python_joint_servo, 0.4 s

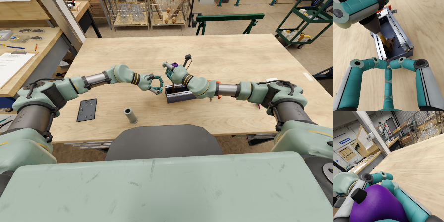R joints 64 39 -92 110 -31 -35 -90, 591 -11 185, 72 69 -3, 29 -34 -90, 12, tips 0 3 136, -13 -8 57, 19 -13 85. L joints 68 35 -89 90 -78 40 -146, 537 4 69, 10 -81 -58, -98 -17 7, 8, tips 0 12 133, 10 -6 133, -10 -6 132. Torso joints 323. Base. Camera 93 -3 580, 49 -2 -87, -5 -100 0
right.servo_j([1.118, 0.687, -1.603, 1.917, -0.535, -0.617, -1.573])
right.gripper.move(0.012)
right.move_thumb(0.000, 0.003, 0.136)
right.move_index(-0.013, -0.008, 0.057)
right.move_middle(0.019, -0.013, 0.085)
left.servo_j([1.194, 0.615, -1.547, 1.567, -1.366, 0.699, -2.557])
left.gripper.move(0.008)
left.move_thumb(0.000, 0.012, 0.133)
left.move_index(0.010, -0.006, 0.133)
left.move_middle(-0.010, -0.006, 0.132)
torso.move(0.323)
base.move(0.000, 0.000, 0.000)

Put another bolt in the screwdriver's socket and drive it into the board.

right.servo_j([1.125, 0.690, -1.605, 1.915, -0.531, -0.600, -1.571])
right.gripper.move(0.000)
right.move_thumb(0.000, 0.006, 0.134)
right.move_index(0.015, 0.013, 0.020)
right.move_middle(-0.021, 0.000, 0.022)
left.gripper.move(0.007)
left.move_thumb(0.000, 0.011, 0.133)
left.move_index(0.010, -0.005, 0.133)
